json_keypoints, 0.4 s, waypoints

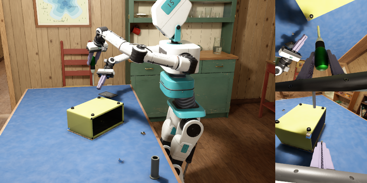R 561 -203 182, 41 72 -56, 84 -54 -8, 2. L 604 -78 399, 27 -48 -83, 87 50 0, 38. Base. Camera 600 1767 829, -15 -93 -33, -99 16 1
{"right": {"points": [512.3, -289.3, 250.0, 552.0, -197.1, 183.2, 570.5, -209.0, 181.4]}, "left": {"points": [571.5, -20.4, 499.4, 629.4, -63.8, 399.4, 579.4, -92.6, 399.6]}, "base": [0.0, 0.0, 0.000]}

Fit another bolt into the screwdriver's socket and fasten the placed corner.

{"right": {"points": [525.7, -214.7, 238.9, 572.7, -108.8, 205.4, 592.9, -120.6, 204.7]}, "left": {"points": [571.4, -20.3, 500.7, 613.3, -73.0, 400.9, 595.5, -83.3, 400.9]}, "base": [-0.1, 0.1, 0.000]}
